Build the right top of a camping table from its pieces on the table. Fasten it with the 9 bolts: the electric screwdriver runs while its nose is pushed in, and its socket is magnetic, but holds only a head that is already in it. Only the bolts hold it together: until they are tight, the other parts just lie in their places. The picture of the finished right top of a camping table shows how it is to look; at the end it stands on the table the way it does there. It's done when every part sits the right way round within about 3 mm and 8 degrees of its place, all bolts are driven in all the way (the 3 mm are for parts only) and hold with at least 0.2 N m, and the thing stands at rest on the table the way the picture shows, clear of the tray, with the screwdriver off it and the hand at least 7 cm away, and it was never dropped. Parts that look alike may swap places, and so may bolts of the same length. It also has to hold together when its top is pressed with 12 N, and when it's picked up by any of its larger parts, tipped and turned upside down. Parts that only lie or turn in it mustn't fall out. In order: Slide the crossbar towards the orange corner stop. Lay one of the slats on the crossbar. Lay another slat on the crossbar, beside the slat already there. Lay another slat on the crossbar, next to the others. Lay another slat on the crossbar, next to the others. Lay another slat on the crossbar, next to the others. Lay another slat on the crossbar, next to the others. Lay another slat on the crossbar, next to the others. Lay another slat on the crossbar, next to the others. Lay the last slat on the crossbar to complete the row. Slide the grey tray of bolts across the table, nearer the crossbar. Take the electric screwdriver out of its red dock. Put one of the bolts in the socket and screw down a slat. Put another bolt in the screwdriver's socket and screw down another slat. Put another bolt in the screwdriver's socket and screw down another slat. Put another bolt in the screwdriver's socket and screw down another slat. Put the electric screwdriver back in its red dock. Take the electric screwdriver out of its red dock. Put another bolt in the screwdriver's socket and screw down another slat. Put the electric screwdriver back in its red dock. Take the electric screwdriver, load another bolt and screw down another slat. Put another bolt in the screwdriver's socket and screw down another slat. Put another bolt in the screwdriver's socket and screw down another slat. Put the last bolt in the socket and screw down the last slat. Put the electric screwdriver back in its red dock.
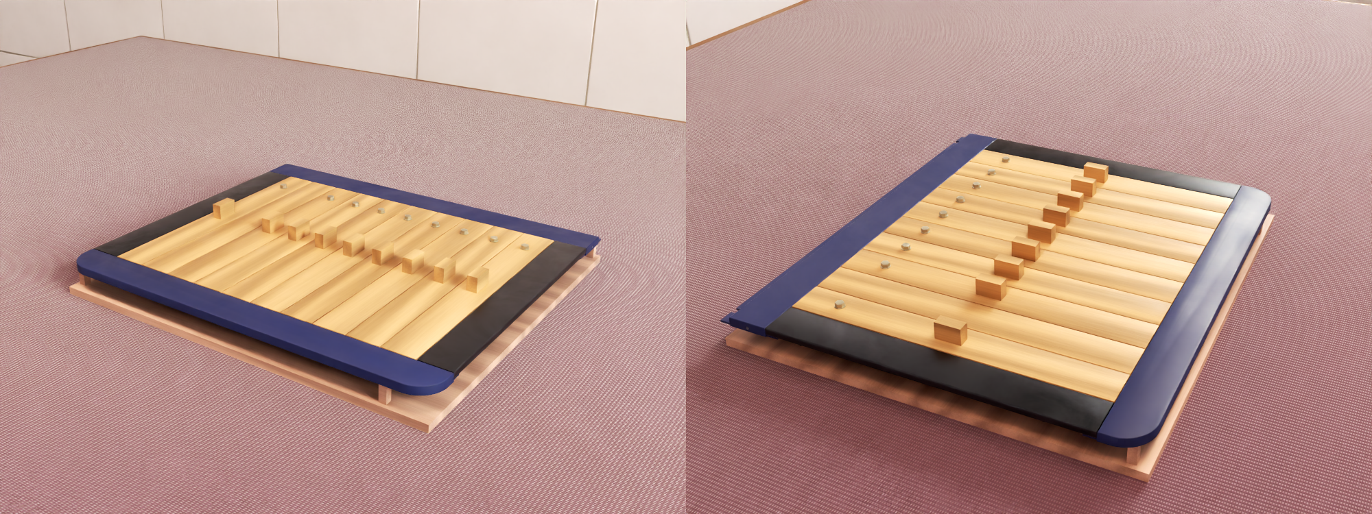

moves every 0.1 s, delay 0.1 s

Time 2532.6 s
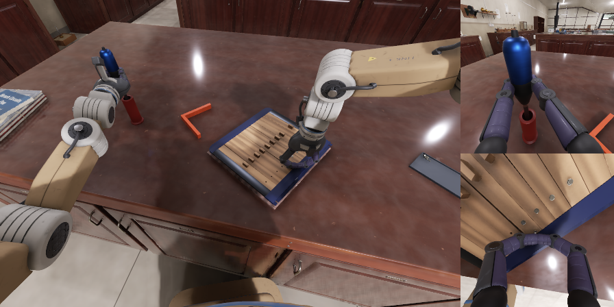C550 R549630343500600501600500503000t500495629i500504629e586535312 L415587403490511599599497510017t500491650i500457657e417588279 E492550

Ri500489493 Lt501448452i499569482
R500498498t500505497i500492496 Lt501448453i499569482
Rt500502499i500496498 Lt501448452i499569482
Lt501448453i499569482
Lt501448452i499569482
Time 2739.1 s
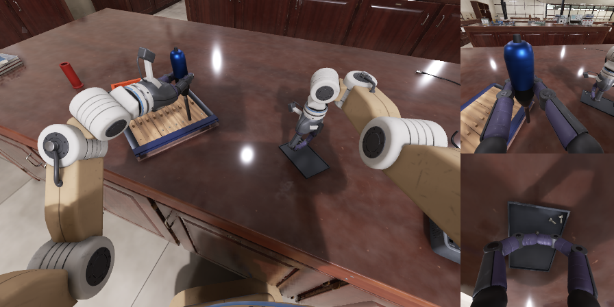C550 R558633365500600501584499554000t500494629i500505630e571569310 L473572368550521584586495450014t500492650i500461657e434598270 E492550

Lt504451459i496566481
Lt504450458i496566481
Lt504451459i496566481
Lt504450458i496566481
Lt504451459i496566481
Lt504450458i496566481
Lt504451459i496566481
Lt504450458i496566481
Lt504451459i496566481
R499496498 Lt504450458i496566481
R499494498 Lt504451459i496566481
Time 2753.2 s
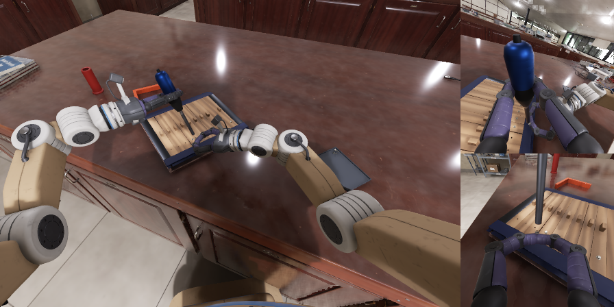C550 R473624366418539541544499590000t500495629i500504630e555597288 L463585369582505557555462425014t500491650i500461657e416589277 E492550

R501507498 L502507497t505450458i496566481
R500506499 L501506498t505451459i496566481
R500505499 L500504498t505450458i496566481
R500504499 L500502499500500501500t505451459i496566481
R501502498 L501500499t505450458i496566481
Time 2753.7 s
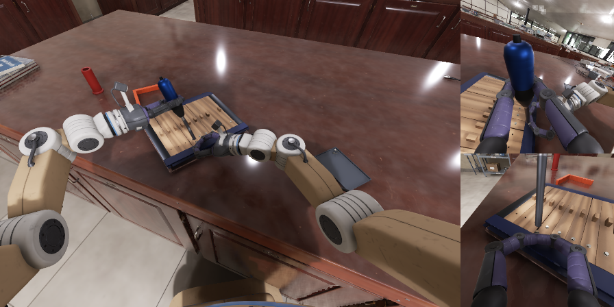C550 R473629365418539541544499590000t500495629i500504630e555597288 L463590368582505557555463425014t500491650i500461657e416591276 E492550

R501501498 L501499498t505451459i496566481
L501499498t505450458i496566481
R501499499 Lt505451459i496566481
Lt505450458i496566481
Lt505451459i496566481
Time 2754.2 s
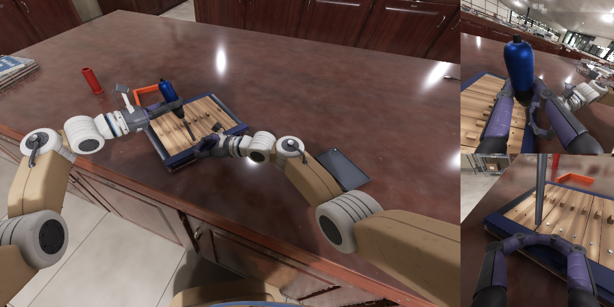C550 R473630365418539541544499590000t500495629i500504630e555597288 L463591369582506557555463425014t500491650i500461657e416591276 E492550

Lt505450458i495566481
Lt505451459i495566481
Lt505450458i495566481
Lt505451459i495566481
Lt505450458i495566481
Lt505451459i495566481
Lt505450458i495566481
Lt505451459i495566481
Lt505450458i495566481
Lt505451459i495566481
Lt505450458i495566481
Lt505451459i495566481
Lt505450458i495566481
Lt505451459i495566481
Lt505450458i495566481
Lt505451459i495566481
Lt505450458i495566481
Lt505451459i495566481
Lt505450458i495566481
Lt505451459i495566481
Lt505450458i495566481
Lt505451459i495566481
Lt505450458i495566481
Lt505451459i495566481
Lt505450458i495566481
Lt505451459i495566481
Lt505450458i495566481
Lt505451459i495566481
Lt505450458i495566481
Lt505451459i495566481
Lt505450458i495566481
Lt505451459i495566481
Lt505450458i495566481
Lt505451459i495566481
Lt505450458i495566481
Lt505451459i495566481
Lt505450458i495566481
Lt505451459i495566481
Lt505450458i495566481
Lt505451459i495566481
Lt505450458i495566481
Lt505451459i495566481
Lt505450458i495566481
Lt505451459i495566481
Lt505450458i495566481
Lt505451459i495566481
Lt505450458i495566481
Lt505451459i495566481
Lt505450458i495566481
Lt505451459i495566481
Lt505450458i495566481
Lt505451459i495566481
Lt505450458i495566481
Lt505451459i495566481
Lt505450458i495566481
Lt505451459i495566481
Lt505450458i495566481
Lt505451459i495566481
Lt505450458i495566481
Lt505451459i495566481
Lt505450458i495566481
Lt505451459i495566481
Lt505450458i495566481
Lt505451459i495566481
Lt505450458i495566481
Lt505451459i495566481
Lt505450458i495566481
Lt505451459i495566481
Lt505450458i495566481
Lt505451459i495566481
Lt505450458i495566481
Lt505451459i495566481
Lt505450458i495566481
Lt505451459i495566481
Lt505450458i495566481
Rt500503498 Lt505451459i495566481
Lt505450458i495566481
Lt505451459i495566481
Lt505450458i495566481
Lt505451459i495566481
Lt505450458i495566481
Lt505451459i495566481
Lt505450458i495566481
Lt505451459i495566481
Lt505450458i495566481
Lt505451459i495566481
Lt505450458i495566481
Lt505451459i495566481
Lt505450458i495566481
Lt505451459i495566481
Lt505450458i495566481
Lt505451459i495566481
Lt505450458i495566481
Lt505451459i495566481
Lt505450458i495566481
Lt505451459i495566481
Lt505450458i495566481
Lt505451459i495566481
L501498498t505450458i495566481
L502498497t505451459i495566481
L502499497t505450458i495566481
L503500497t505451459i495566481
L503501497t505450458i495566481
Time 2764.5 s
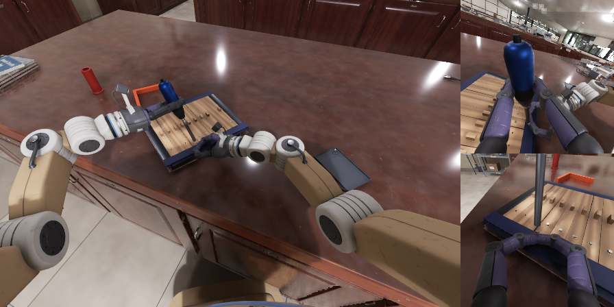C550 R473630365418539541544499590000t500495629i500504630e555597288 L463591368582506557555463425014t500491650i500461657e416591276 E492550

L503501497t505451459i495566481
L502501498t505450458i495566481
L502500498t505451459i495566481
L501500498t505450458i495566481
L501499498t505451459i495566481
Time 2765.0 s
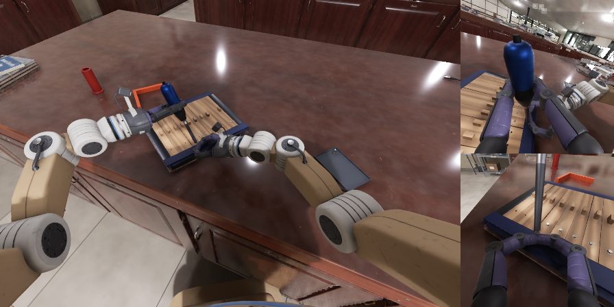C550 R473630365418539541544499590000t500495629i500504630e555597288 L464593368582506557555463425014t500491650i500461657e416592275 E492550

Lt505450458i495566481
Lt505451459i495566481
Lt505450458i495566481
Lt505451459i495566481
Lt505450458i495566481
Lt505451459i495566481
Lt505450458i495566481
Lt505451459i495566481
Lt505450458i495566481
Lt505451459i495566481
Lt505450458i495566481
Lt505451459i495566481
Lt505450458i495566481
Lt505451459i495566481
Lt505450458i495566481
Lt505451459i495566481
Lt505450458i495566481
Lt505451459i495566481
Lt505450458i495566481
Lt505451459i495566481
Lt505450458i495566481
Lt505451459i495566481
Lt505450458i495566481
Lt505451459i495566481
Lt505450458i495566481
Lt505451459i495566481
Lt505450458i495566481
Lt505451459i495566481
Lt505450458i495566481
Lt505451459i495566481
Lt505450458i495566481
Lt505451459i495566481
Lt505450458i495566481
Lt505451459i495566481
Lt505450458i495566481
Lt505451459i495566481
Lt505450458i495566481
Lt505451459i495566481
Lt505450458i495566481
Lt505451459i495566481
Lt505450458i495566481
Lt505451459i495566481
Lt505450458i495566481
Lt505451459i495566481
Lt505450458i495566481
Lt505451459i495566481
Lt505450458i495566481
Lt505451459i495566481
Lt505450458i495566481
Lt505451459i495566481
Lt505450458i495566481
Lt505451459i495566481
Lt505450458i495566481
Lt505451459i495566481
Lt505450458i495566481
Lt505451459i495566481
Lt505450458i495566481
Lt505451459i495566481
Lt505450458i495566481
L501498499t505451459i495566481
Lt505450458i495566481
L501499499t505451459i495566481
Lt505450458i495566481
L501498498t505451459i495566481
Lt505450458i495566481
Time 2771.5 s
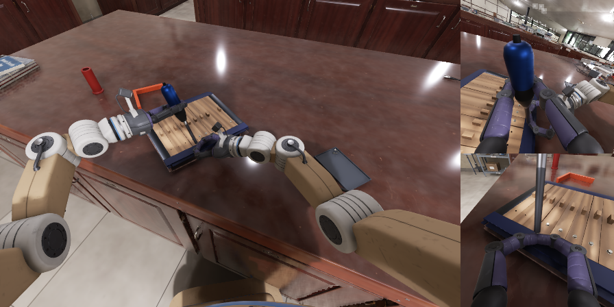C550 R473630365418539541544499590000t500495629i500504630e555597288 L464593368582506557555463425014t500491650i500461657e416592275 E492550

L501498498t505451459i495566481
Lt505450458i495566481
Lt505451459i495566481
Lt505450458i495566481
Lt505451459i495566481
Lt505450458i495566481
Lt505451459i495566481
Lt505450458i495566481
Lt505451459i495566481
Lt505450458i495566481
Lt505451459i495566481
Lt505450458i495566481
Lt505451459i495566481
Lt505450458i495566481
Lt505451459i495566481
Lt505450458i495566481
Lt505451459i495566481
Lt505450458i495566481
Lt505451459i495566481
Lt505450458i495566481
Lt505451459i495566481
Lt505450458i495566481
Lt505451459i495566481
Lt505450458i495566481
Lt505451459i495566481
Lt505450458i495566481
Lt505451459i495566481
Lt505450458i495566481
Lt505451459i495566481
Lt505450458i495566481
Lt505451459i495566481
Lt505450458i495566481
Lt505451459i495566481
Lt505450458i495566481
Lt505451459i495566481
Lt505450458i495566481
Lt505451459i495566481
Lt505450458i495566481
Lt505451459i495566481
Lt505450458i495566481
Lt505451459i495566481
Lt505450458i495566481
Lt505451459i495566481
Lt505450458i495566481
Lt505451459i495566481
Ri500497499 Lt505450458i495566481
Lt505451459i495566481
Lt505450458i495566481
Lt505451459i495566481
Lt505450458i495566481
Ri500497498 Lt505451459i495566481
Lt505450458i495566481
Lt505451459i495566481
Lt505450458i495566481
Lt505451459i495566481
L501498498t505450458i495566481
Lt505451459i495566481
Lt505450458i495566481
Lt505451459i495566481
L502499498t505450458i495566481
Lt505451459i495566481
Lt505450458i495566481
Lt505451459i495566481
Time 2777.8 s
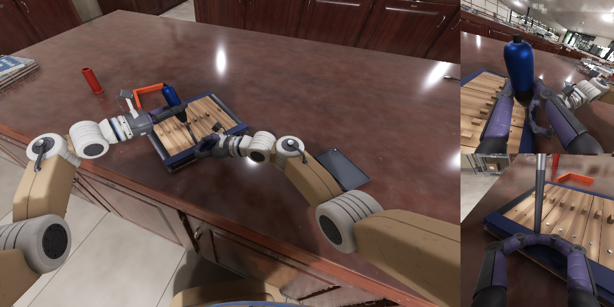C550 R473630365418539541544499590000t500495629i500504629e555597288 L465594368582506557555463425014t500491650i500461657e417592275 E492550

Lt505450458i495566481
Lt505451459i495566481
Lt505450458i495566481
Lt505451459i495566481
Lt505450458i495566481
Lt505451459i495566481
Lt505450458i495566481
Lt505451459i495566481
Lt505450458i495566481
Lt505451459i495566481
Lt505450458i495566481
Lt505451459i495566481
Lt505450458i495566481
Lt505451459i495566481
Lt505450458i495566481
Lt505451459i495566481
Lt505450458i495566481
Lt505451459i495566481
Lt505450458i495566481
Lt505451459i495566481
Lt505450458i495566481
Lt505451459i495566481
Lt505450458i495566481
Lt505451459i495566481
Lt505450458i495566481
Lt505451459i495566481
Lt505450458i495566481
Lt505451459i495566481
Lt505450458i495566481
Lt505451459i495566481
Lt505450458i495566481
Lt505451459i495566481
Lt505450458i495566481
Lt505451459i495566481
Lt505450458i495566481
Lt505451459i495566481
Lt505450458i495566481
Lt505451459i495566481
Lt505450458i495566481
Lt505451459i495566481
Lt505450458i495566481
Lt505451459i495566481
Lt505450458i495566481
Rt500503497 Lt505451459i495566481
Lt505450458i495566481
Lt505451459i495566481
Ri500497499 Lt505450458i495566481
Lt505451459i495566481
Lt505450458i495566481
Lt505451459i495566481
Lt505450458i495566481
Lt505451459i495566481
Lt505450458i495566481
Lt505451459i495566481
Lt505450458i495566481
L500497499t505451459i495566481e492497501
Rt500502498i500498499 Lt505450458i495566481
Rt500501500i500499500 Lt505451459i495566481
Rt500499500i500501500 Lt505450458i495566481e496497501
